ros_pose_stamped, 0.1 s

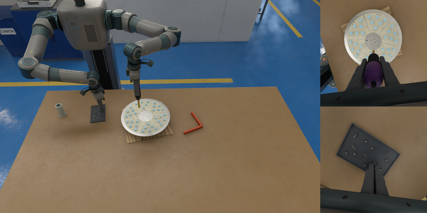R 502 100 20, 0 0 -100, -85 -52 0, 2. L 609 368 269, 1 0 -100, 100 0 1, 35. Base. Camera 1496 468 1109, -67 2 -74, 3 100 0
right_pose: {position: {x: 0.5019, y: 0.0996, z: 0.0200}, orientation: {x: 0.872, y: -0.490, z: 0.000, w: 0.002}}
right_gripper: {position: 0.0021}
left_pose: {position: {x: 0.6088, y: 0.3680, z: 0.2690}, orientation: {x: 0.706, y: 0.709, z: 0.004, w: 0.000}}
left_gripper: {position: 0.0352}
base: {forward: 0.0000, left: 0.0000, turn_left: 0.000}

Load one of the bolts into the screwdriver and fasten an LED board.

right_pose: {position: {x: 0.5006, y: 0.0995, z: 0.0296}, orientation: {x: 0.872, y: -0.490, z: 0.000, w: 0.002}}
right_gripper: {position: 0.0034}
left_pose: {position: {x: 0.6085, y: 0.3680, z: 0.2704}, orientation: {x: 0.706, y: 0.709, z: 0.004, w: 0.000}}
left_gripper: {position: 0.0000}
base: {forward: 0.0000, left: 0.0001, turn_left: 0.000}
